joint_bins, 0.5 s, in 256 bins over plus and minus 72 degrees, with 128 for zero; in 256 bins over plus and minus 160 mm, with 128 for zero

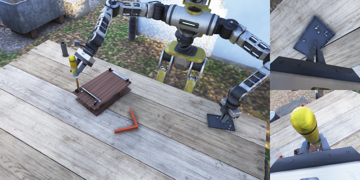R joints 101 56 -114 77 55 -43 62, 652 -442 223, 72 -26 -64, -34 -94 0, 33. L joints 66 68 -86 97 -101 74 163, 415 368 46, 0 1 -100, 74 67 0, 7. Torso joints 399. Base. Camera 1273 182 921, -66 -28 -70, -44 90 6

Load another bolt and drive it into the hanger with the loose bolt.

128 128 128 128 128 128 128 55 126 126 127 125 127 126 128 20 128 128 128 128
